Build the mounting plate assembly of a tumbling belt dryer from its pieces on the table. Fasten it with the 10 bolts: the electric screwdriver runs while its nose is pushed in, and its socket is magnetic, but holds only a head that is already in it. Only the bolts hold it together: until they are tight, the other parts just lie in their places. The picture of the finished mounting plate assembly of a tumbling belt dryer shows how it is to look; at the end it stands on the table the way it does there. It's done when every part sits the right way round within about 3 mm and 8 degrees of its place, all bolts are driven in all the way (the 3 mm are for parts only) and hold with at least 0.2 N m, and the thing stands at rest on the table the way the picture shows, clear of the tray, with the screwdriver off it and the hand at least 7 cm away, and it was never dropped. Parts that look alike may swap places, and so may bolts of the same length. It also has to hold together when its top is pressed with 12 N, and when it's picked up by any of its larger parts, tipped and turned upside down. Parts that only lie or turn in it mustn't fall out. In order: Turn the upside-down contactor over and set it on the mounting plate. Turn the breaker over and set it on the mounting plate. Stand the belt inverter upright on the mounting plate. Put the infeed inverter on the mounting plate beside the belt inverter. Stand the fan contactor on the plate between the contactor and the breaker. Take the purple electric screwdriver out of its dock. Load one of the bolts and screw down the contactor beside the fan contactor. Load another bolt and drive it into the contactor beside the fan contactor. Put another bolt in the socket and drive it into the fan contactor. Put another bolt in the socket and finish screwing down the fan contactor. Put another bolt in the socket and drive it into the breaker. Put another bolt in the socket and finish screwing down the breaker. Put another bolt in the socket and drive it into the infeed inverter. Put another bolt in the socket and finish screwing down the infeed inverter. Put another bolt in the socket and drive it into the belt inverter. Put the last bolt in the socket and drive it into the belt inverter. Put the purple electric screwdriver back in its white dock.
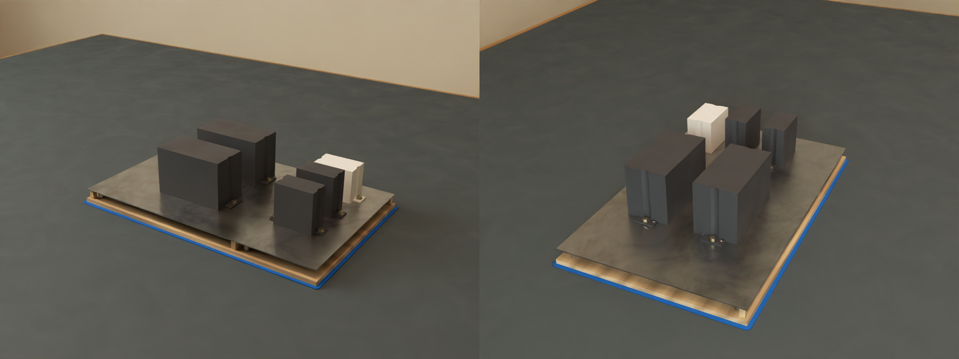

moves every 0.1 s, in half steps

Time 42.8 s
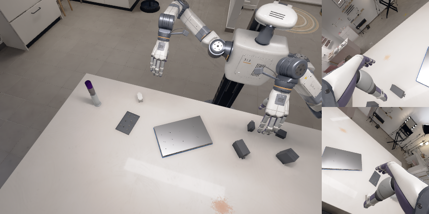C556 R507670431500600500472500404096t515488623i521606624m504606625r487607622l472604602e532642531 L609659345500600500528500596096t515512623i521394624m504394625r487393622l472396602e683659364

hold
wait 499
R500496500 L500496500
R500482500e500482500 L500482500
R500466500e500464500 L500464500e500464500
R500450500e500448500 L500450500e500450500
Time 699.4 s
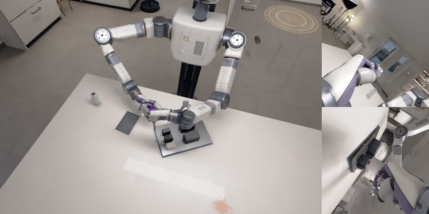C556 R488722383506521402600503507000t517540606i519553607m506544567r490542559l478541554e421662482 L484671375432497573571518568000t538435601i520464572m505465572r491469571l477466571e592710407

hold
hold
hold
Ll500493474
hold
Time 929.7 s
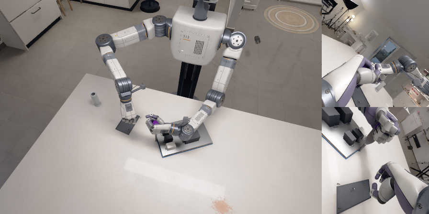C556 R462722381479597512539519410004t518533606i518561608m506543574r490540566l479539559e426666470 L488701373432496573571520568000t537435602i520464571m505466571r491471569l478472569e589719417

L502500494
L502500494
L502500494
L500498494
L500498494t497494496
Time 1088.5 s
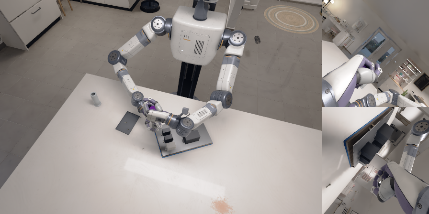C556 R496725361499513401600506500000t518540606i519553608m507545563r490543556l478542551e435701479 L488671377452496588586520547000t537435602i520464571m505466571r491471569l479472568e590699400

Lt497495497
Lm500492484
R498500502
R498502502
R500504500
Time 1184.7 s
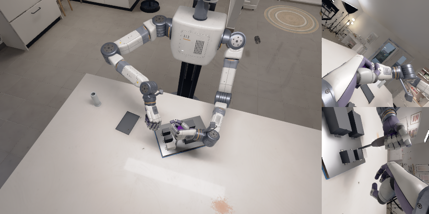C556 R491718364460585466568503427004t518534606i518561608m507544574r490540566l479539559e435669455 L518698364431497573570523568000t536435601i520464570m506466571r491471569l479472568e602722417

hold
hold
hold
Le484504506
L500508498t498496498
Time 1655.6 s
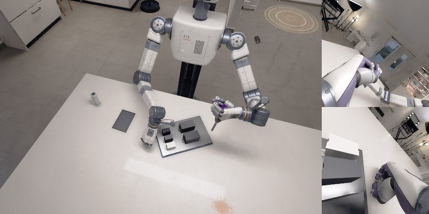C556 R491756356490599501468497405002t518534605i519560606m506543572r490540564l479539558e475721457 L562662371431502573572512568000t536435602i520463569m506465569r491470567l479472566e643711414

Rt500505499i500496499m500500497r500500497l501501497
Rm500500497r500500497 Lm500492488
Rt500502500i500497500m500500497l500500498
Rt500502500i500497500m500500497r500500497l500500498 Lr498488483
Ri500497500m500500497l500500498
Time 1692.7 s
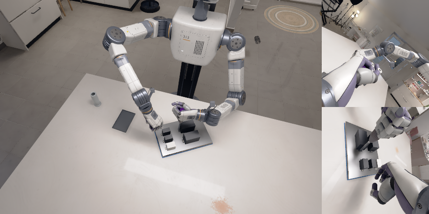C556 R495722368477597495588519456004t517533606i518561608m506543574r490540566l479539560e446638444 L521694389431502573572510568000t536435602i520463569m505465569r491470567l479472566e627726425

L504502502
L502502500
L502502500
L502502500t499497498l499488481
L502502500
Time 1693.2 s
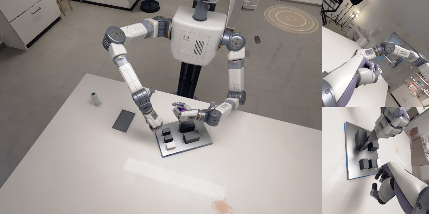C556 R495722368477597495588519456004t517533606i518561608m506543574r490540566l479539560e446638444 L522695389431502573572510568000t536435602i520463569m505465569r491470567l479472566e627727425

L500502500
L500502500
L500504500
L500504500
L498502500l498488481
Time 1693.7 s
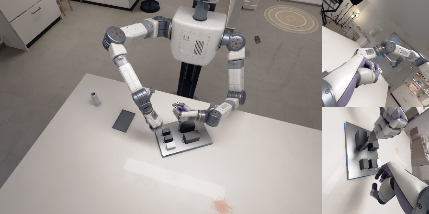C556 R495722368477597495588519456004t517533606i518561608m506543574r490540566l479539560e446638444 L522696389431502573572510568000t536435601i520463569m505465569r491470567l479471566e627727426

L496502500m500492489
L496502502
L498500504
L502500506
L506500504
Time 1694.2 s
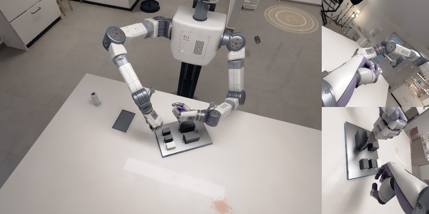C556 R495722368477597495588519456004t517533606i518561608m506543574r490540566l479539560e446638444 L522697389431502573572510568000t536435601i520463569m506465569r491470567l479472566e627727426

L506500500t498497499
L504500496
L500500494
L498500496
L496500498
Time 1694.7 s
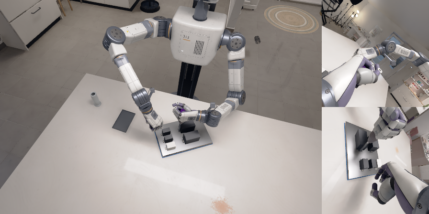C556 R495722368477597495588519456004t517533606i518561608m506543574r490540566l479539560e446638444 L522697389431502573573510568000t536435602i520463569m506465569r491470567l479472566e627727426

L496500502
L498500504
Lt498496498
L502500502
Lm500493488
L502500500r498488484
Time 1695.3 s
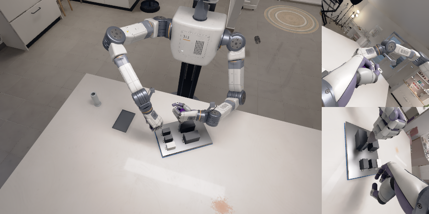C556 R495722368477597495588519456004t517533606i518561608m506543574r490540566l479539560e446638444 L522697389431502573573510568000t536435602i520463569m506465569r491470567l479472566e627727426

L500500498
Lt498496497
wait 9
Ll499488480
Lt498497499
Lm499492488
hold
hold
Lr499488484
L500504500
hold
L500506500l498488481
R500500498 Lt498497498
L500506498
L500506498m500492488
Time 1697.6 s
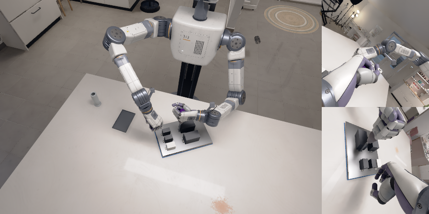C556 R495722368477597495588519456004t517533606i518561608m506543574r490540566l479539560e447638444 L522697389431503573572510568000t536435602i520463569m505465569r491470567l479472566e627727426

hold
L500508500
hold
L500506498
hold
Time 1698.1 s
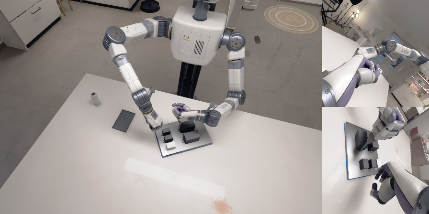C556 R495722368477597495588519456004t517533606i518561608m506543574r490540566l479539560e447638444 L522697389431503573573510568000t536435602i520463569m505465569r491470567l479472566e627727426

L500506498
hold
hold
L502506498
L502508498
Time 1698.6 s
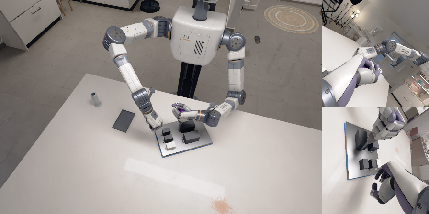C556 R495722368477597495588519456004t517533606i518561608m506543574r490540566l479539560e447638444 L522698389431503573572510568000t536435602i520463569m505465569r491470567l479472566e627727426

hold
L500506498
L500506498
hold
hold
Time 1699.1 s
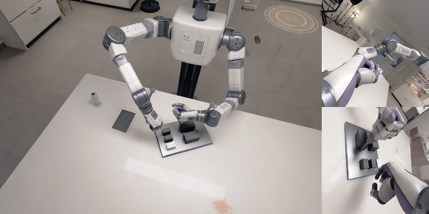C556 R495722368477597495588519456004t517533606i518561608m506543574r490540566l479539560e447638444 L522698389431503573572510568000t536435602i520463569m505465569r491470567l479472566e627727426

L500508498r498488484
Lt499496498l499488481
hold
hold
hold
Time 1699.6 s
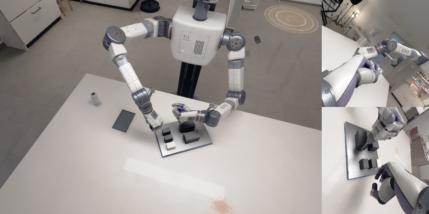C556 R495722368477597495588519456004t517533606i518561608m506543574r490540566l479539560e447638444 L522698389431503573572510568000t536435602i520463569m505465569r491470567l479471566e627727426

Ll498488481
hold
hold
hold
hold
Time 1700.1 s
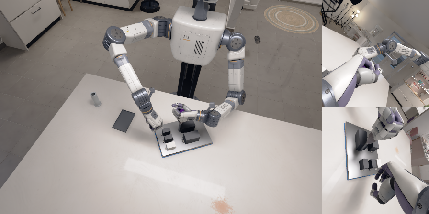C556 R495722368477597495588519456004t517533606i518561608m506543574r490540566l479539560e447638444 L522698389431503573572510568000t536435602i520463569m505465569r491470567l479472566e627727426

Le470516524
hold
hold
L500508498t498497497
hold
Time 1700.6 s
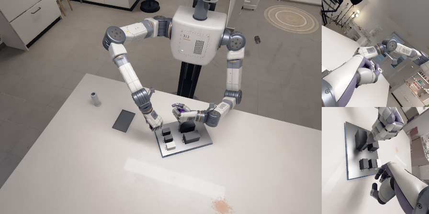C556 R495722368477597495588519456004t517533606i518561608m506543574r490540566l479539560e447638444 L522698389431503573572510568000t536434601i520463569m505465569r491470567l479472566e623729429

hold
hold
Lt498497499
hold
hold
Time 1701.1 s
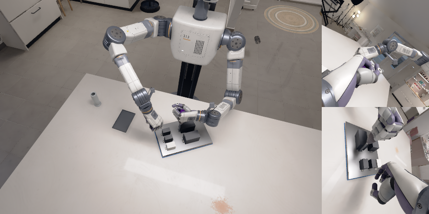C556 R495722368477597495588519456004t517533606i518561608m506543574r490540566l479539560e447638444 L522698389431504572572510569000t536435601i520462569m505464569r491469567l479471566e624729429

L500508500t498497499
hold
Lr499488483
hold
hold
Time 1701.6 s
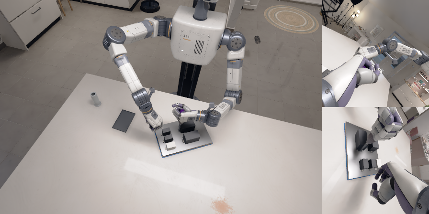C556 R495722368477597495588519456004t517533606i518561608m506543574r490540566l479539560e447638444 L522699389431504572572510568000t536435602i520462568m506464569r491469567l479471566e624729429

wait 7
Lm500493488r498488483
Ll498489480
hold
hold
hold
Lr498488482
hold
hold
hold
hold
Lt499496498
hold
hold
Ll498488479
hold
hold
hold
Lt498496497
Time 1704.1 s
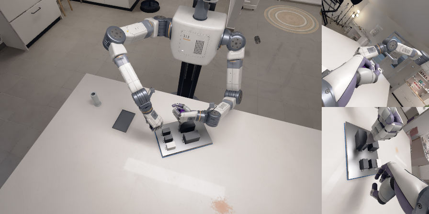C556 R495722368477597495588519456004t517533606i518561608m506543574r490540566l479539560e447638444 L522699389431504572572510568000t536435602i520462568m506464569r491470567l479471566e624729429

hold
hold
Lm499493488
hold
hold
Ll499488479
Lt498496499
hold
hold
Lr499488482
Lm500493488l498488480
Lt498496497
hold
hold
hold
hold
hold
Lr498488482
hold
hold
Li500493489
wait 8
Li501494489l498489480
hold
hold
hold
hold
hold
hold
Ll498488480
hold
hold
hold
Lt498497499
Lm499493488
hold
Lt498497498
hold
hold
hold
hold
hold
hold
hold
Lt498496498
hold
Li501494488l499488479
Lm500493488
hold
Lt499500500i500497497m500498497r499493492l498491488
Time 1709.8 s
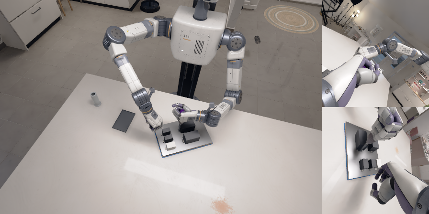C556 R495722368477597495588519456004t517533606i518561608m506543574r490540566l479539560e447638444 L522699389431504572572510568000t536435602i520463568m505464569r491470567l479471566e624729429

Lt498500500i500497496m500497496r499492491l498490487
Lt498499499i501496495m500496495r499491490l498489486
L500506498502500504500r499491489l498489485
Lt498497498i501496493m500496493r499490488l498488484
L498506498t498497498i500495492m500496492r499490487l499488484
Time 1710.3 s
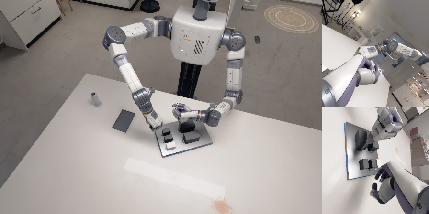C556 R495722368477597495588519456004t517533606i518561608m506543574r490540566l479539560e447638444 L522699389431503572572509569000t535437602i520461570m505463571r491467569l479468568e624729429

Lt498496498m500495491r498489487l499489482
Li501495491r498489486l499489483
Lt498496498i501495491m500495490r499490485l499490482
Lt498496498i501494490m500494490r499490486
Lm500494489r499490485l499490481
Lt498496498i501494490l499490482
Ll499490481
L498504498i501494489m500494489r499490484
L498500498t498495498m500494488l499490480
L498496498i501495489r498490483
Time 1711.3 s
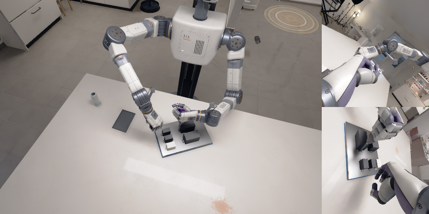C556 R495722368477597495588519456004t517533606i518561608m506543574r490540566l479539560e447638444 L522698389431503572572509569000t534435603i520461569m506463570r491467568l479469567e624729429

L498492498r498490482
L498486498t498495497m500494488r498490483
L498476498i500495488m500494487r499490483l499490480
L498462500t498495496r499490482
L498450502
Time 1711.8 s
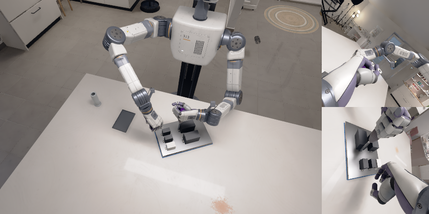C556 R495722368477597495588519456004t517533606i518561608m506543574r490540566l479539560e447638444 L522693389431501572572509569000t534435602i520461569m506463569r491468567l479470567e623728427

L498438500i501495488m500494487l499490479
L498428502498504500500r499490481
L496424510498510498500
L498424526496518498500i501495487l499489479
L499428540496526498500
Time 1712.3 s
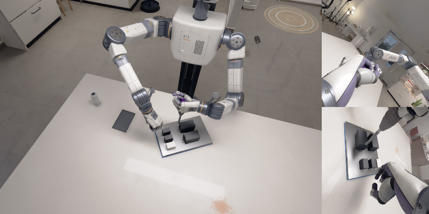C556 R495722368477597495588519456004t517533606i518561608m506543574r490540566l479539560e447638444 L522675392438502578578510562000t534435602i520462569m506464569r491469567l479470566e621722418

L501436550498532498500t499495496
L503442554498536498500l499489478
L503456548498532498500m500494487
L502470536498522500500i500495487r499489481
L502482522498512500500t498495497
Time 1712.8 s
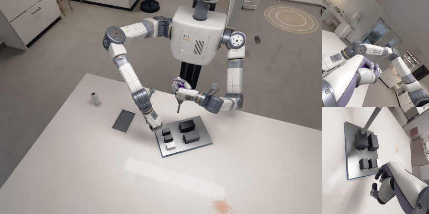C556 R495722368477597495588519456004t517533606i518561608m506543574r490540566l479539560e447638444 L523664404459503591591510541000t535435601i520462569m506464569r491469567l479471566e616717411

L502490510498506500500
hold
L500500500
Lt498495498m499494487
Ll498489478
hold
Lr498489481 B500497500
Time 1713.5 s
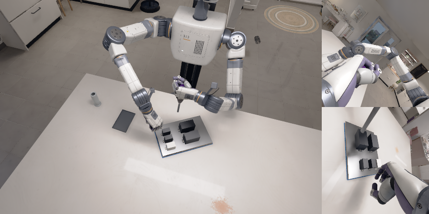C556 R495722368477597495588519456004t517533606i518561608m506543574r490540566l479539560e447638444 L523663405460503592591510539000t534435603i520462569m505464569r491469567l479471566e615716410

Lt498494496 B501491500
L498500500498500498500 B501482500
L494500500 B500474500
Li501495486 B500467500
B501460500
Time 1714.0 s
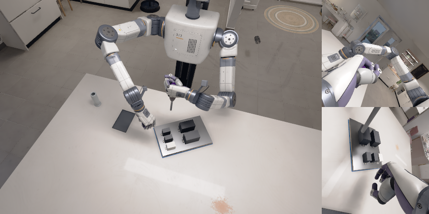C556 R482722372477597495588519456004t517533606i518561608m506543574r490540566l479539560e436638447 L511663408460504592591510539000t534435602i520462568m505464569r491469567l479471566e605716413

L498498502t498494495m500494487 B501454500
B501447500
Lt498493495 B501443500
B501438500
B502435500
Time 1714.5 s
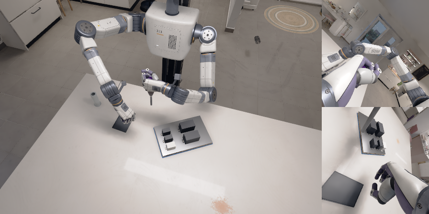C556 R453722380477597495588519456004t517533606i518561608m506543574r490540566l479539560e408638455 L481663417460504592591510539000t534435601i520462568m505464569r491469567l479471566e577716422

B501432500
Lr499489480 B501429501
B502429501
Li500495486 B501429500
Lt498494496 B501429500
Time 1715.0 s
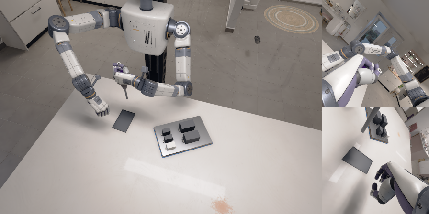C556 R417722391477597495588519456004t517533606i518561608m506543574r490540566l479539560e372638466 L445663427460503592591510539000t534435601i520462568m505464569r491470566l479471566e541716432

B502430500
Lr499489481 B501434500
B500438500
B501442500
Lt499494497m500493487 B502447500
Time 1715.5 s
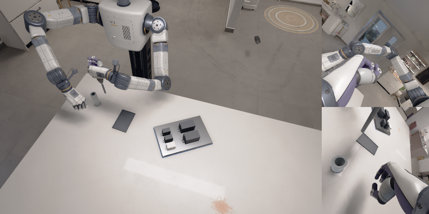C556 R384722401477597495588519456004t517533606i518561608m506543574r490540566l479539560e338638476 L412663437460504592591510539000t534435602i520462568m505464569r491470566l479471566e507716442

Ll499488478 B501452500
B500458500
B500465500
B501473500
Lt498493495 B501481500
